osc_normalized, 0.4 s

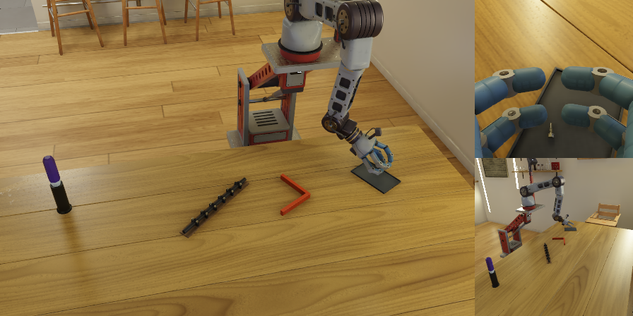R 714 175 48, 54 65 -54, 78 -62 4, 11, tips 18 -14 130, 18 14 130, -18 14 130, -18 -14 130. Base. Camera 1802 -615 1125, -75 17 -64, 22 98 1

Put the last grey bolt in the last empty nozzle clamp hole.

[0.000, -0.001, -0.012, 0.030, 0.015, -0.011, 0.82, 0.000, 0.000, 0.000, 0.000, 0.000, 0.000, 0.000, 0.000, 0.000, 0.000, 0.000, 0.000, 0.000, 0.000, 0.000]
